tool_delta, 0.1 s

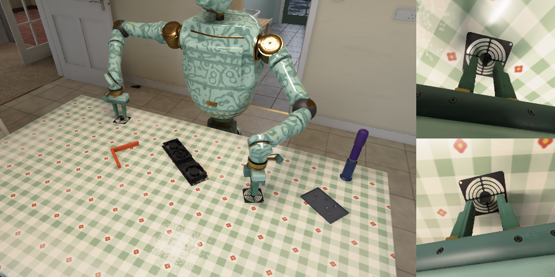R -463 785 1321, 0 100 0, -97 0 24, 36. L 180 788 772, 0 100 0, 3 0 -100, 26. Base. Camera 821, 0 58 81, 100 -1 0

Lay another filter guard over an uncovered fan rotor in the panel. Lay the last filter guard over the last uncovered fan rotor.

R500499503500500500500 L501499501500500500500 B500500500
